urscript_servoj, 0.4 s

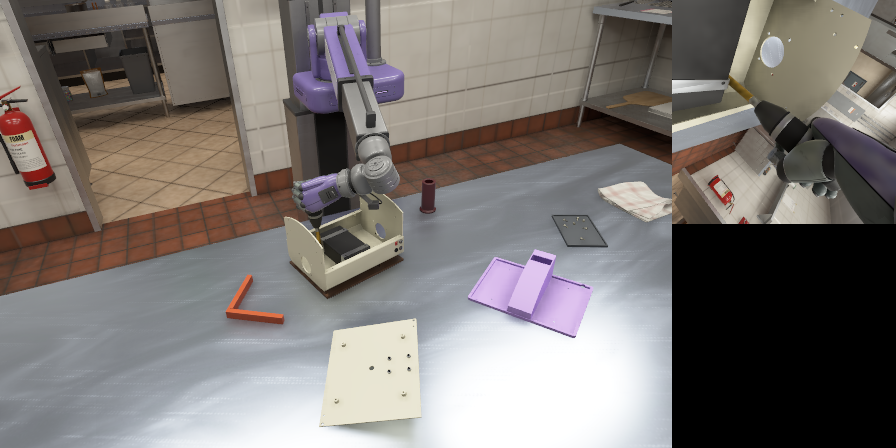R joints 13 75 209 -67 -105 15, 557 -304 173, -93 -33 -18, 37 -89 -26, 0, tips 36 65 102, 19 31 75, 6 29 74, -8 26 68, -19 28 64. Torso joints 692. Base. Camera 1535 -523 711, -81 26 -53, 34 94 -6
servoj([0.2190, 1.3113, 0.209, -1.1640, -1.8246, 0.2629])
rq_move(255)
set_thumb([0.036, 0.065, 0.102])
set_index([0.019, 0.031, 0.075])
set_middle([0.006, 0.029, 0.074])
set_ring([-0.008, 0.026, 0.068])
set_little([-0.019, 0.028, 0.064])
set_torso([0.692])
set_base([0.000, 0.000, 0.0000])

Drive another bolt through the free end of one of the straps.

servoj([0.2182, 1.3103, 0.207, -1.1594, -1.8221, 0.2680])
set_thumb([0.034, 0.075, 0.095])
set_index([0.019, 0.030, 0.052])
set_middle([0.006, 0.028, 0.072])
set_ring([-0.008, 0.028, 0.051])
set_little([-0.017, 0.029, 0.064])
